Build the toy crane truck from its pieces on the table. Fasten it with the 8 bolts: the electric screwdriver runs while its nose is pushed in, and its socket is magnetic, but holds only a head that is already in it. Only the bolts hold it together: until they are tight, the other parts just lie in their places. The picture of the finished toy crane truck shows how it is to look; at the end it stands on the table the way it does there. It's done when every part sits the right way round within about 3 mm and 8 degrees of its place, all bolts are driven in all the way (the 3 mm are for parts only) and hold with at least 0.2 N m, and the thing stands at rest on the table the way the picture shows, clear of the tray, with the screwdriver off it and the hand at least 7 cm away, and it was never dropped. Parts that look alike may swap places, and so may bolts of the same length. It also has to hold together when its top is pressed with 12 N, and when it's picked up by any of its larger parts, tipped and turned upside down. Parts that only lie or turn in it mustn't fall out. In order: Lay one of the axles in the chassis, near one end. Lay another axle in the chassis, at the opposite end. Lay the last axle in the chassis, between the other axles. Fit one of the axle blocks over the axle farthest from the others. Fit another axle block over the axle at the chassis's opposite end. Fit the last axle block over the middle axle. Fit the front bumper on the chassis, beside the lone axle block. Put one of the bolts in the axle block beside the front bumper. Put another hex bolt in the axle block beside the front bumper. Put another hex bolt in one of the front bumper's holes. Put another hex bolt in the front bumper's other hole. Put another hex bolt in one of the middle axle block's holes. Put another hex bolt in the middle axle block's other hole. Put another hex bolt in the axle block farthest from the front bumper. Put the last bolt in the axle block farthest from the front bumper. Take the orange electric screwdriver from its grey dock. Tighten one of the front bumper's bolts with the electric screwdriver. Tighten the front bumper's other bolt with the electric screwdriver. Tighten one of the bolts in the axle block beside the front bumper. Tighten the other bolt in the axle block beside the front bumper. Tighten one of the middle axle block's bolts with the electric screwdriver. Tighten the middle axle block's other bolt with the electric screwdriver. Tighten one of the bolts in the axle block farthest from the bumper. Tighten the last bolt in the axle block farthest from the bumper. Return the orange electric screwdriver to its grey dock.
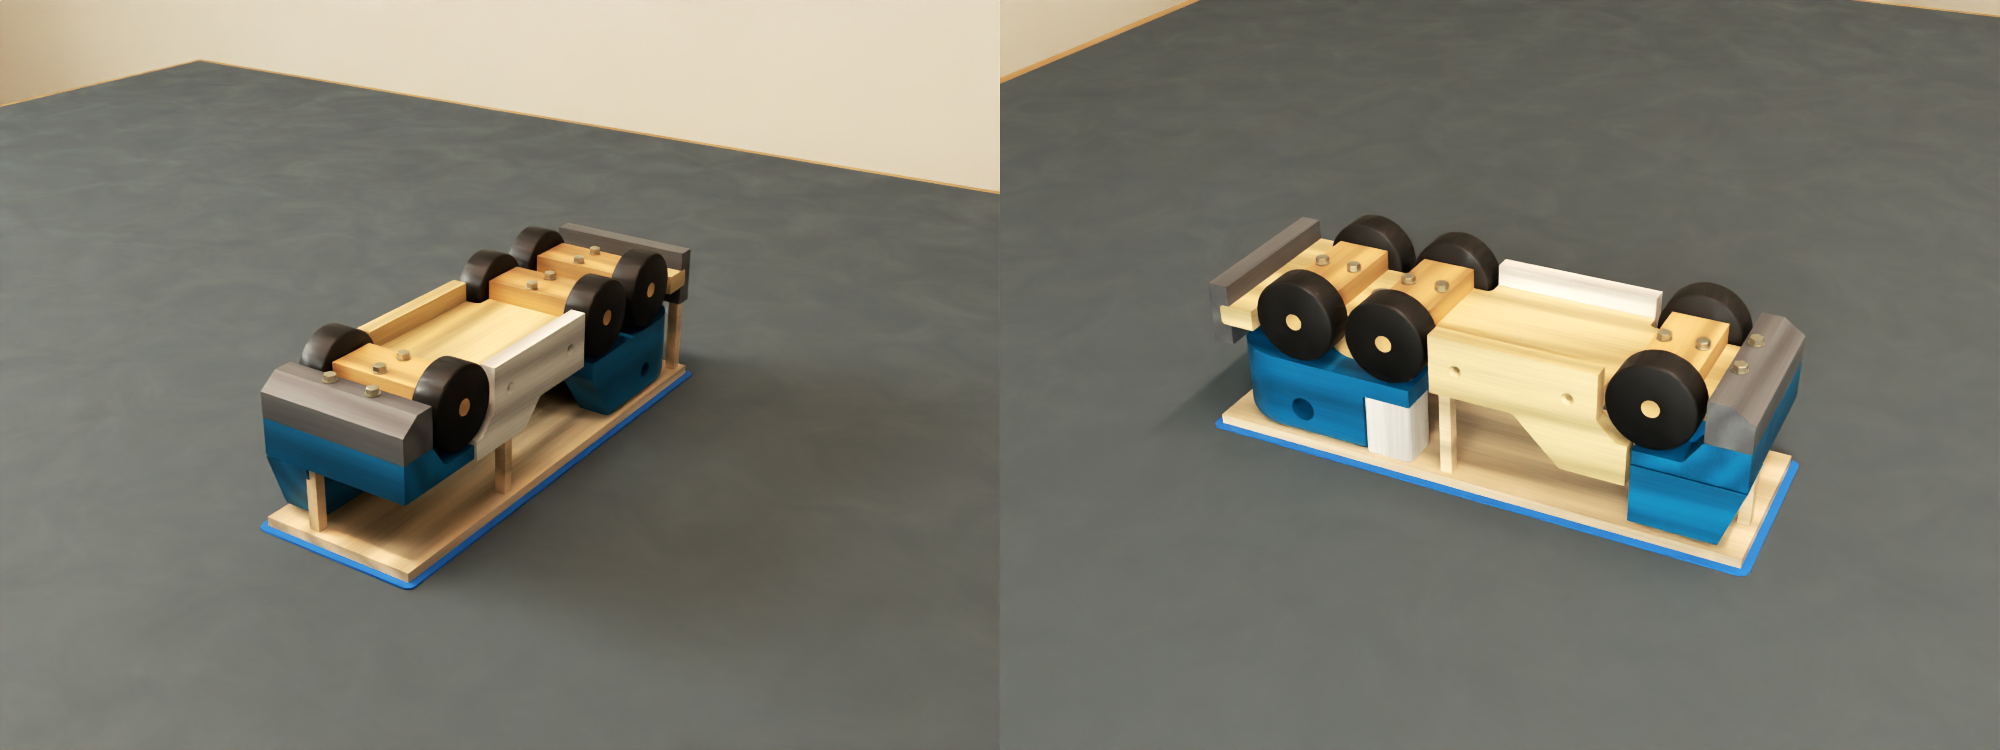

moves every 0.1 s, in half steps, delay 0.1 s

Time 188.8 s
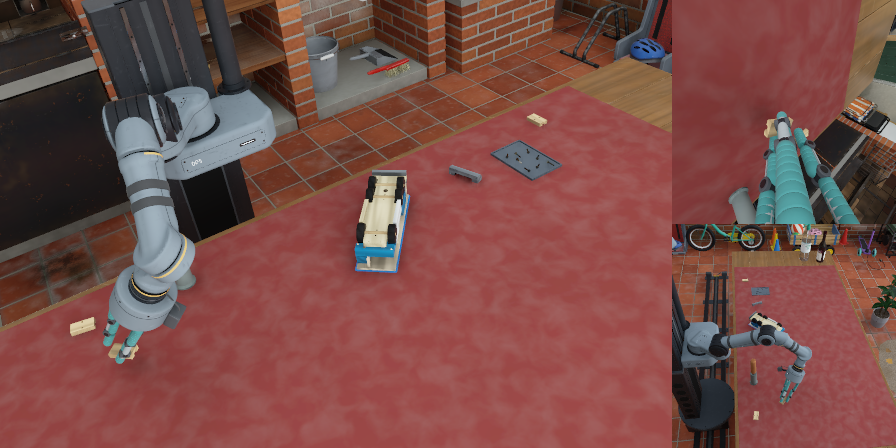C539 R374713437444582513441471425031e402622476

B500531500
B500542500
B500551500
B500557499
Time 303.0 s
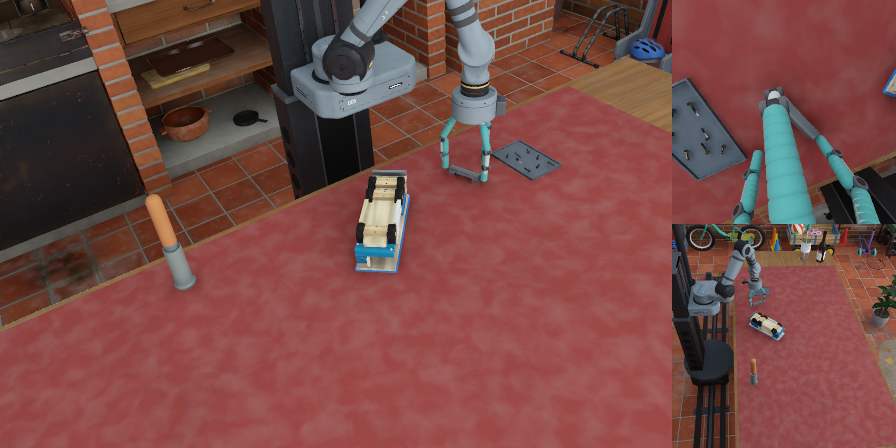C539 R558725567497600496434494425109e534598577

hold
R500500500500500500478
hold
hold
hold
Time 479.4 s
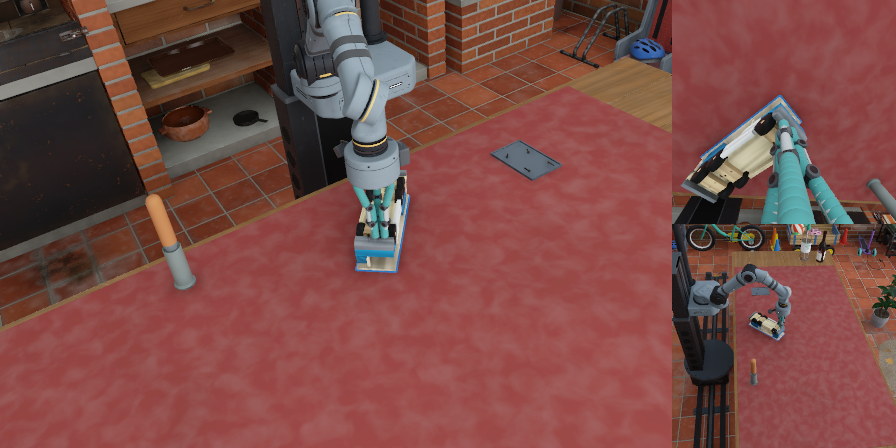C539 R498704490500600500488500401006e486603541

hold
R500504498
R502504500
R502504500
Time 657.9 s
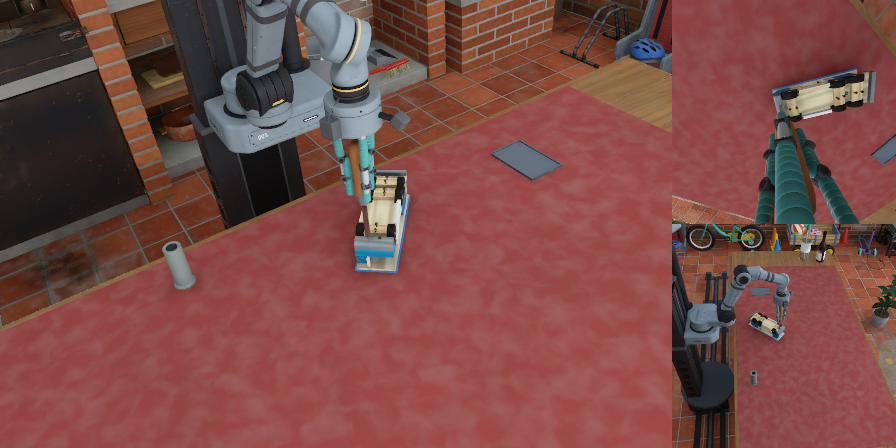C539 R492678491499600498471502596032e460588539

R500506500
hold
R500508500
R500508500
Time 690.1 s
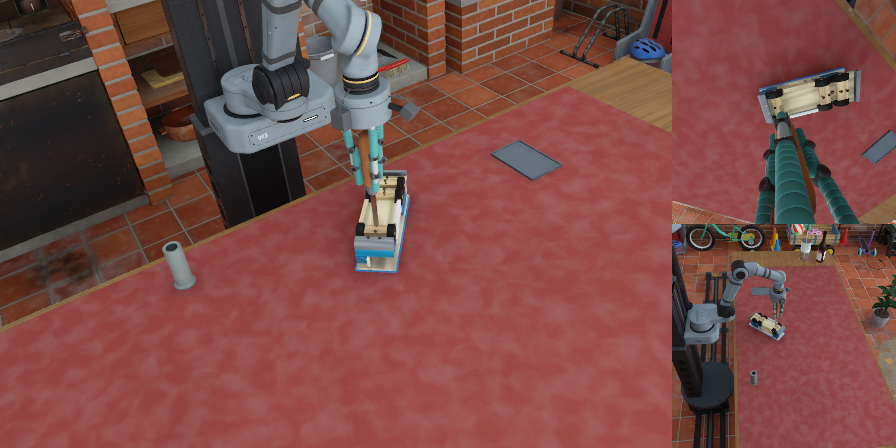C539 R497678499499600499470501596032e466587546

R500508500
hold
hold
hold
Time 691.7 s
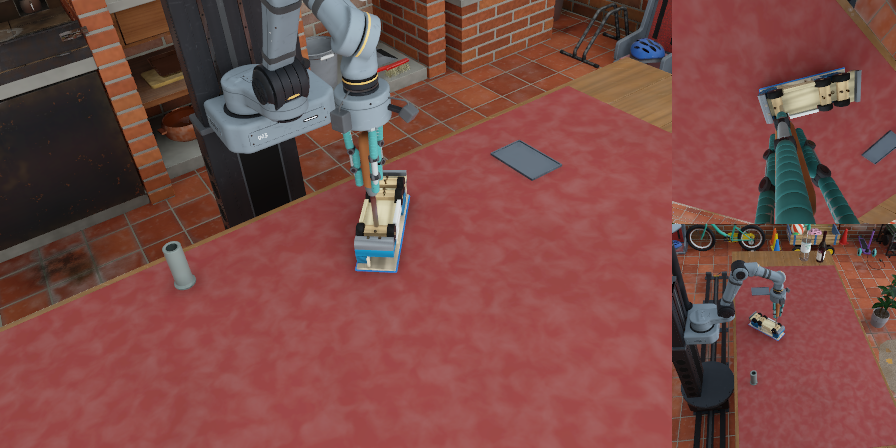C539 R497679499500600499470501596032e466587546

hold
hold
R500508500
hold
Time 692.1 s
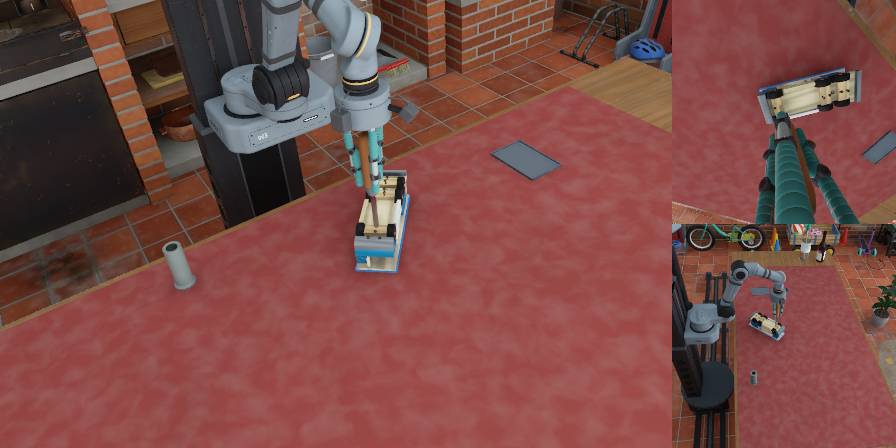C539 R497679499500600499470501595032e466587546

hold
hold
R502508498
hold
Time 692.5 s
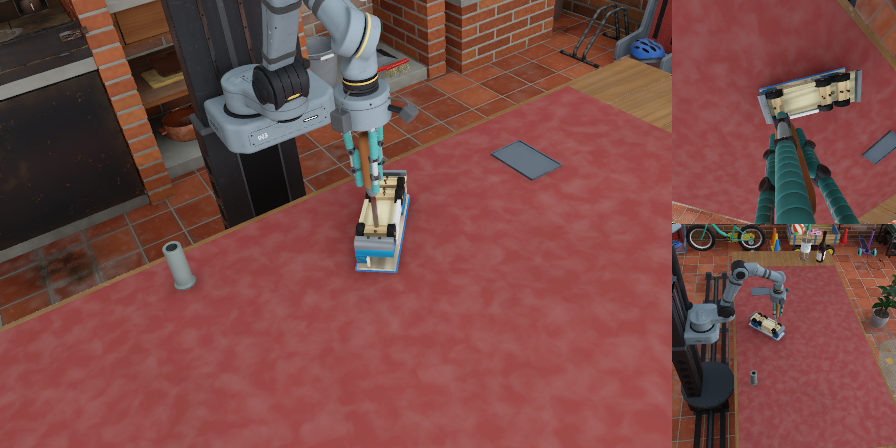C539 R497679499500600499470501595032e466587546

hold
hold
R500506500
hold
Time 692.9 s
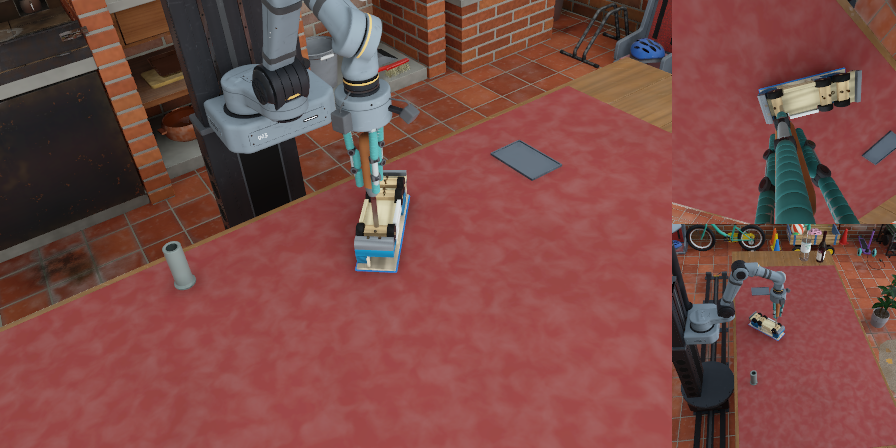C539 R497679499499600499470500595032e466587546

hold
hold
hold
hold
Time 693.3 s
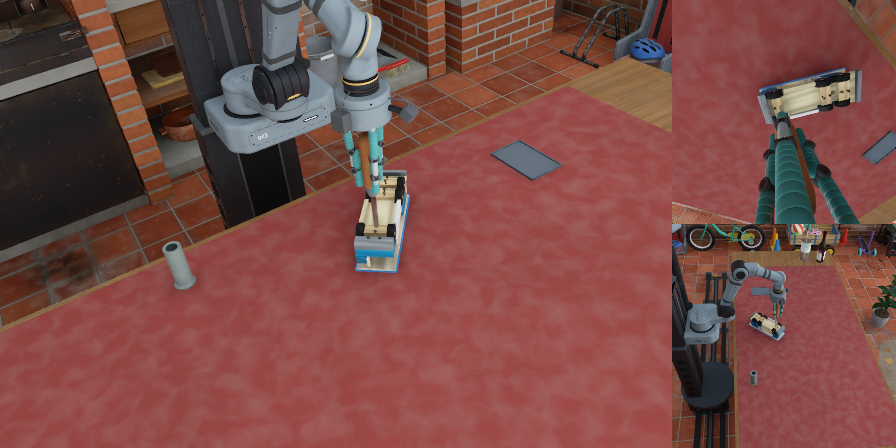C539 R497679499500600499470501595032e466587546

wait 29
R500504500
R502486502
R502468508
R507466542
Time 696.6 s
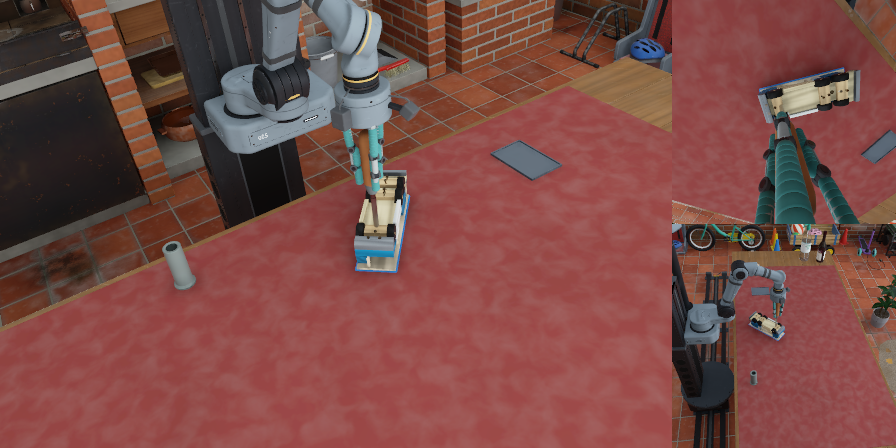C539 R497677499499600499470500596032e466587547

R512472580
R516484600
R516492600500500502500
R511504576
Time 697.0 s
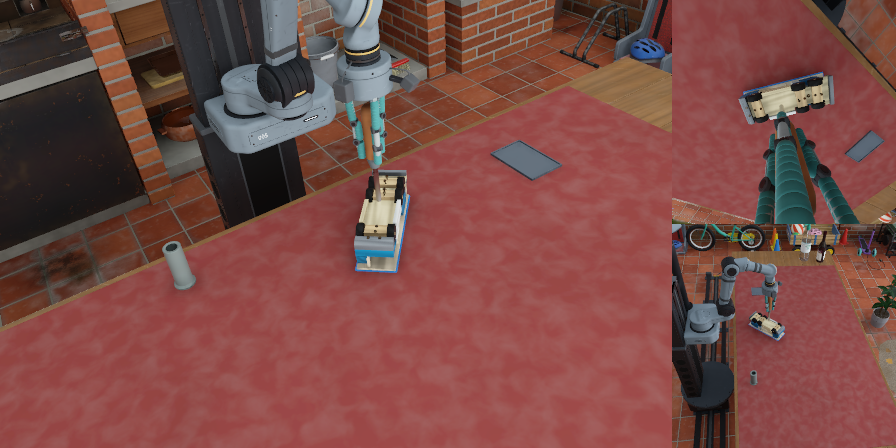C539 R500672516500600498470502596032e463584559

R505512550
R502510524
hold
hold
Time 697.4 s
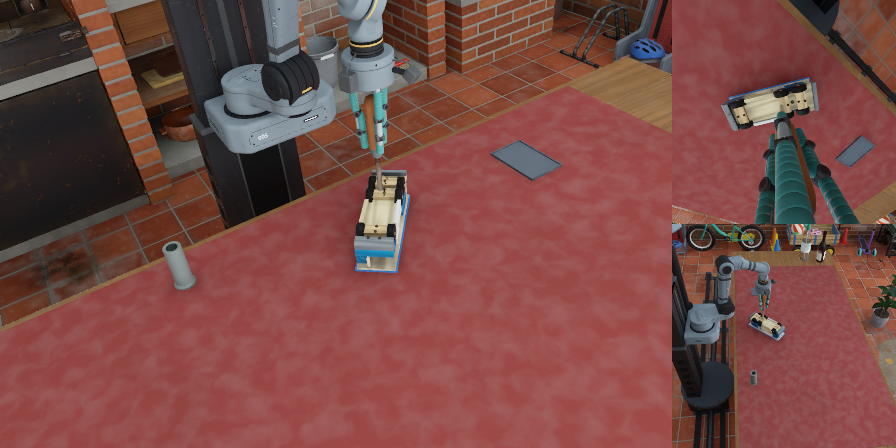C539 R501674526499600499470501595032e462583567

hold
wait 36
R502500500
R508504500
R512506500
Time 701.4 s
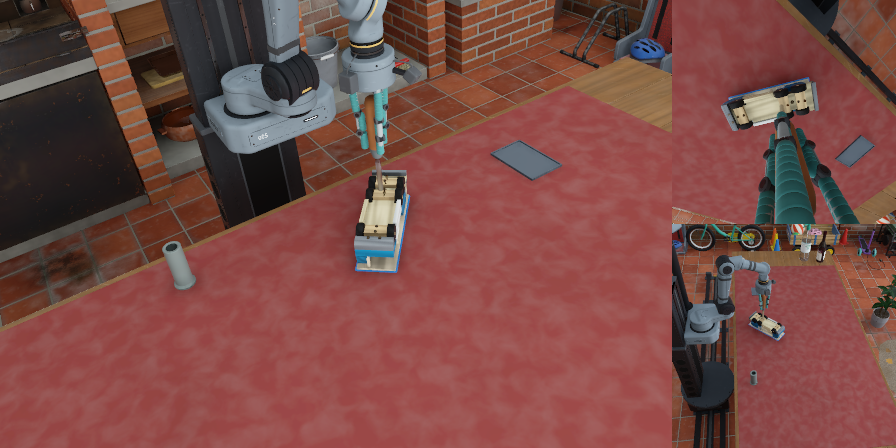C539 R501675526499600499470501596032e462583567

R510506500
R504504500
R500504500
hold
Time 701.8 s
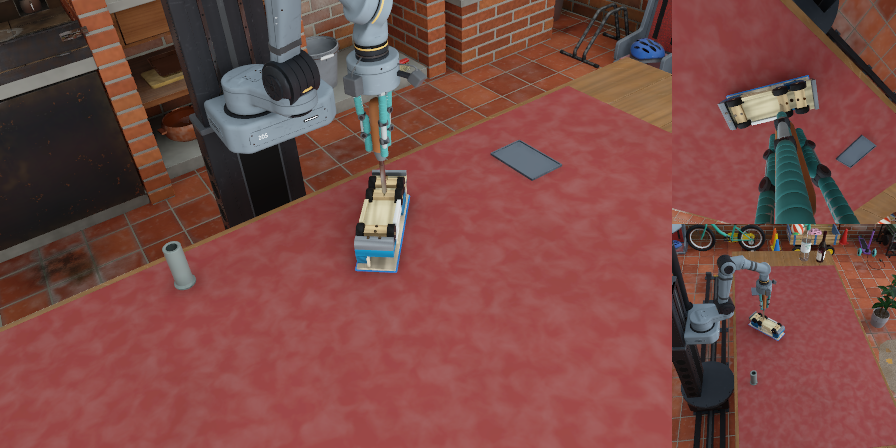C539 R503676525499600499470501596032e464583566

R498502500
hold
R496504500
hold
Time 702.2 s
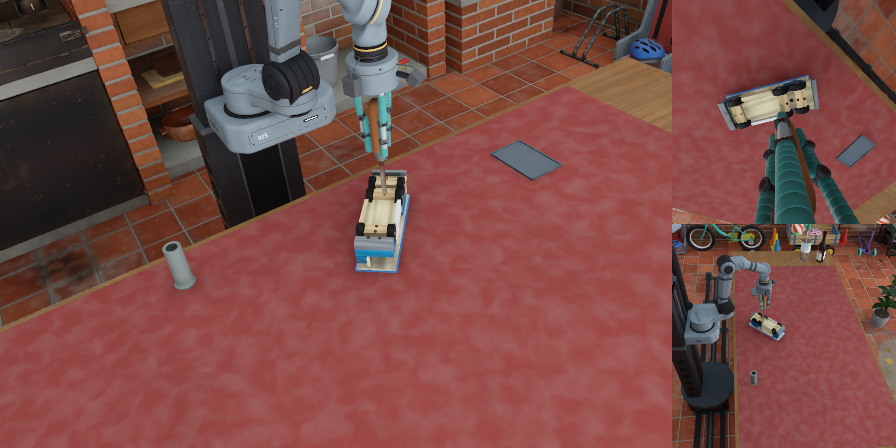C539 R503676526500600499470501596032e464583566

hold
R498502498
hold
hold
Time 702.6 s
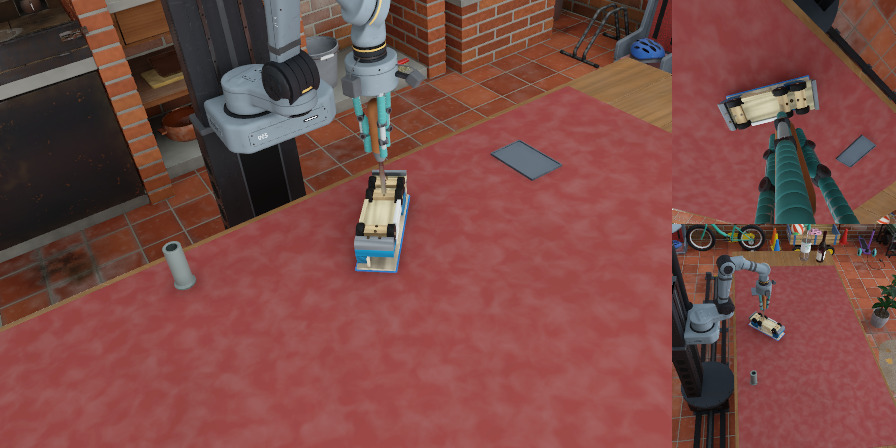C539 R502677525500600499471501596032e463583566

hold
hold
hold
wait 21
R500504500
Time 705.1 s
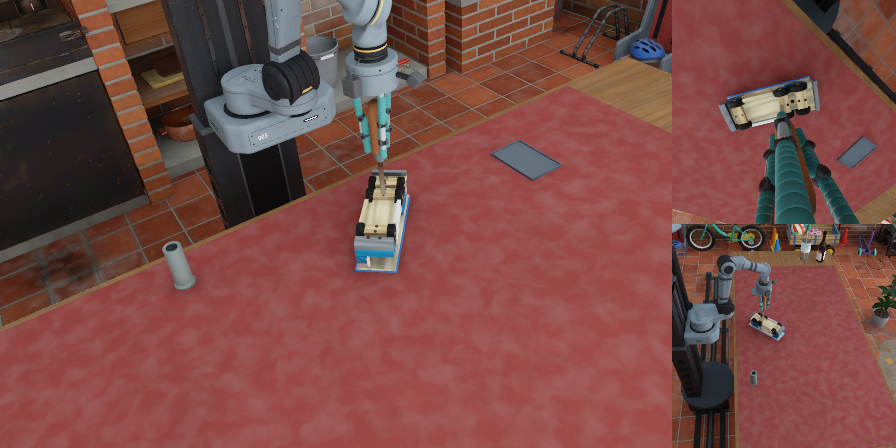C539 R502677525499600499470501596032e464583566

R502508500
R502508500
R502508500
hold
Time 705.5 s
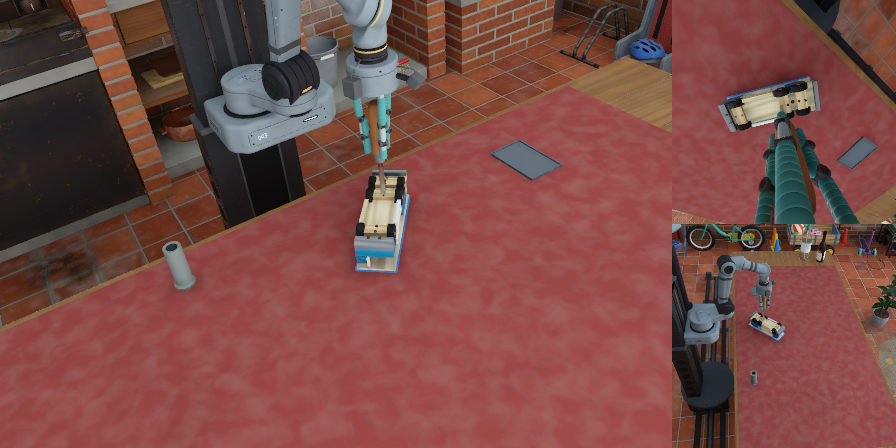C539 R503677525499600499470501596032e464583565

R500506500502500498500
R502506500
hold
hold
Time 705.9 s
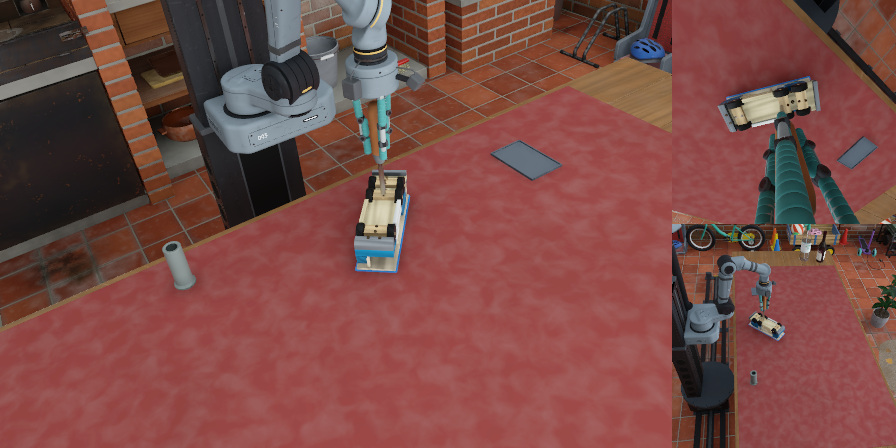C539 R502678525499600499470501596032e464583565

R502504502
R502506502
R500506502
R500506502
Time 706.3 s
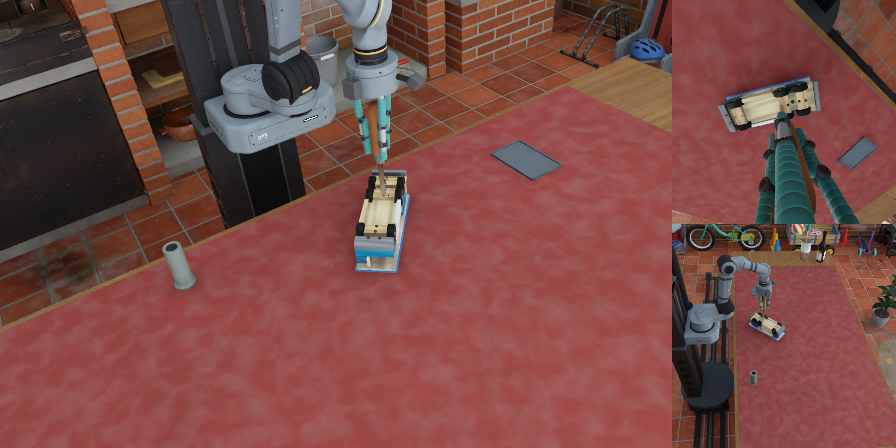C539 R502678525499600499470501596032e464583565

hold
R500506500
hold
R502506498
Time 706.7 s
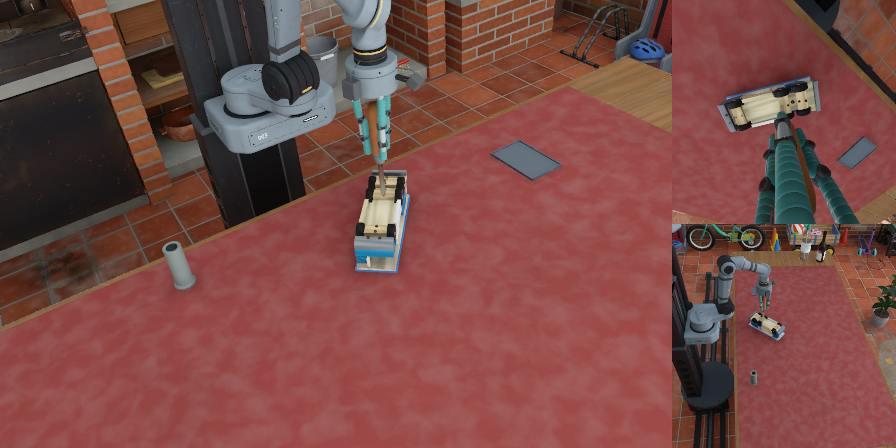C539 R502678525499600499470501596032e464583565

hold
R504506500
R504506502
R502506502
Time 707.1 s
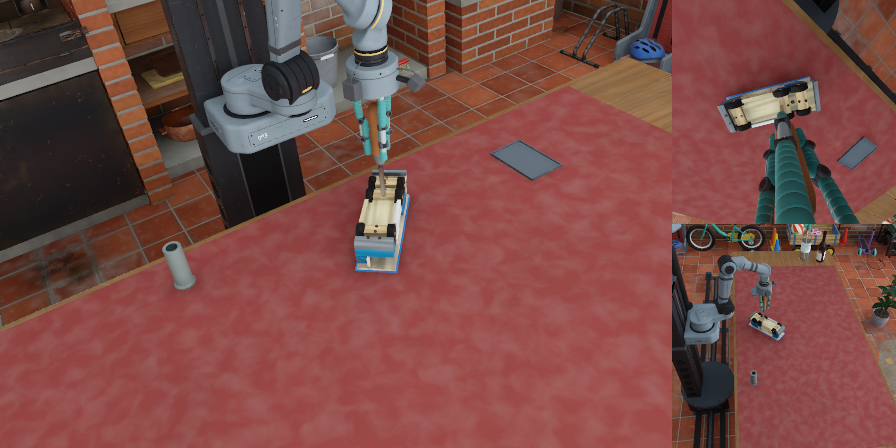C539 R503678525499600499471500596032e464583565

hold
hold
hold
hold
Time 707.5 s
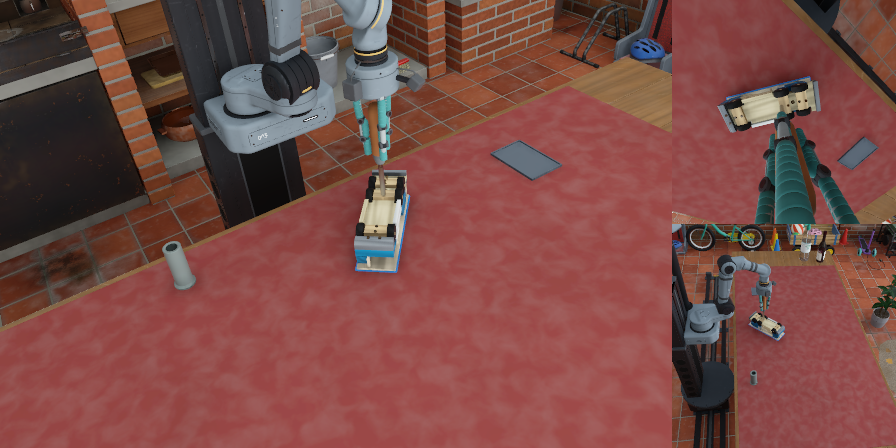C539 R502678525499600499470501596032e464583565

R500506502
hold
R502506500
R502506500
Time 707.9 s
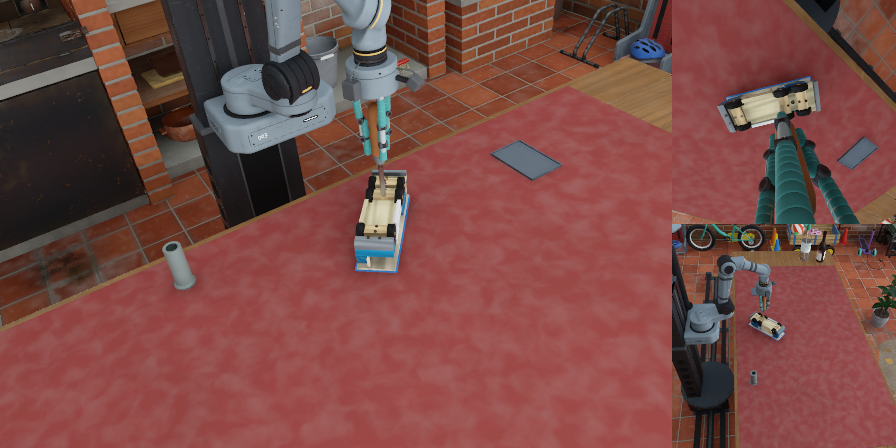C539 R502678525499600499470501596032e464583565

hold
hold
R502506502
hold
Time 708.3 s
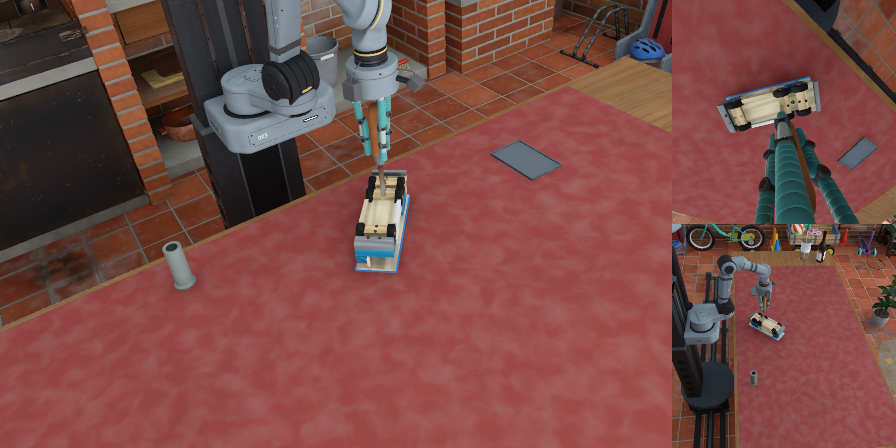C539 R502678525499600499470501596032e464583565

hold
R502506500
hold
hold
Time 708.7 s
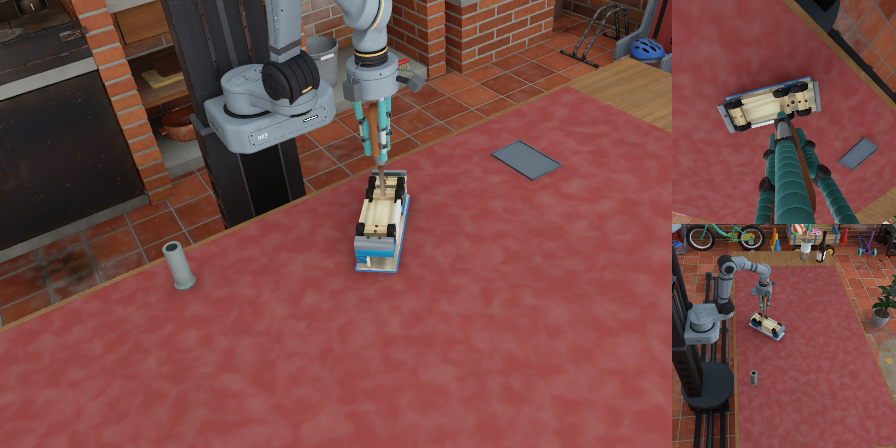C539 R502679525499600499470501596032e465583565

R502506502
hold
hold
R502506500
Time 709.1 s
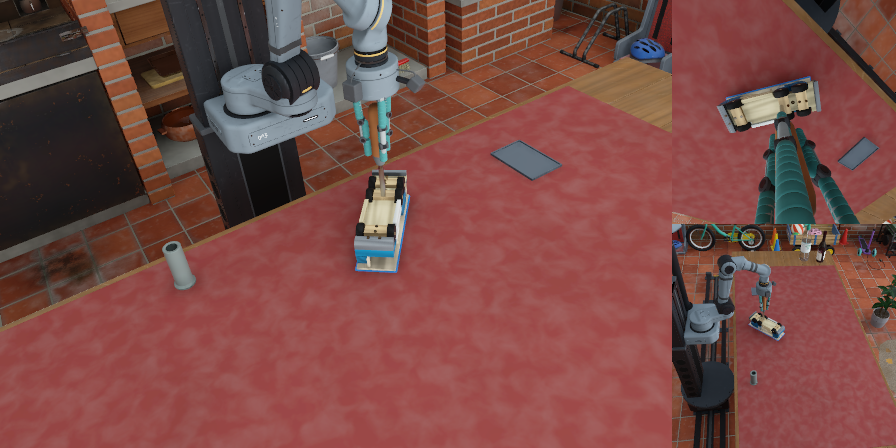C539 R502679525499600499471501596032e465583565

hold
hold
R500506502
hold
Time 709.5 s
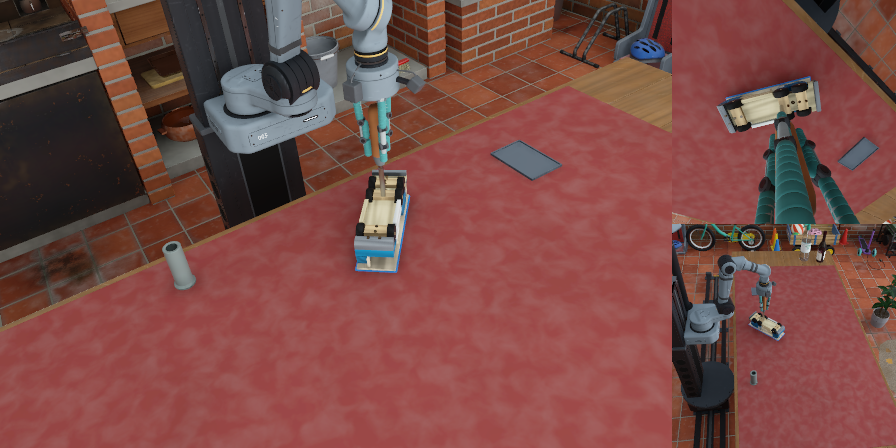C539 R502679525499600499470501596032e465583565

R502506502
R502506500
hold
R502506502
